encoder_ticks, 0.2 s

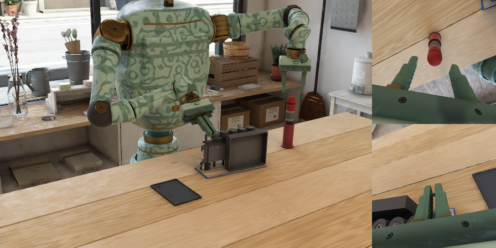R joints 48 30 -73 127 24 -114 -64, 493 -94 154, 88 -1 -48, -5 -100 -6, 6. L joints 120 63 -111 113 129 -102 39, 450 314 230, 0 1 -100, -65 -76 -1, 56. Torso joints 296. Base. Camera 1655 -979 680, -78 53 -32, 56 83 1
2594,2385,1219,3492,2326,750,1323,6,3409,2761,786,3329,3520,889,2495,56,296,0,0,2048

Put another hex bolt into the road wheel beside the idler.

2590,2284,1139,3449,2174,697,1332,0,3409,2761,786,3329,3519,890,2495,56,296,0,0,2048
